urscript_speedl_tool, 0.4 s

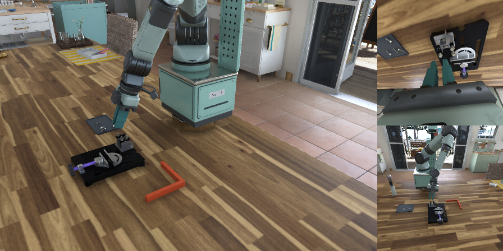R -239 493 930, -37 93 -4, 46 15 -87, 16. Camera 613, 0 47 88, 100 -1 0

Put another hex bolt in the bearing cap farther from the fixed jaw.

speedl(in_tool([-0.085, -0.154, 0.093, 0.76, 0.22, -0.64]), a=5)
rq_move(212)
